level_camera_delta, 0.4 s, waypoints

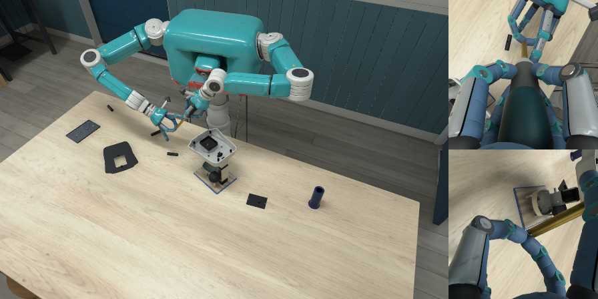R -226 923 971, 78 57 -24, -18 -17 -97, 0, tips 0 -4 111, 75 0 122, 0 6 111, -85 0 118. L -151 803 945, -55 82 16, -64 -53 55, 23, tips 0 20 123, 17 0 123, 0 -16 123, -18 0 123. Base. Camera 1079, -1 74 67, 100 1 0

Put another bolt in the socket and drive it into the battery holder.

R500500500t500513488i500500500m500479479r499500499 L500500502512482497485t502478488i469499478m509533475r529499481 B500500500
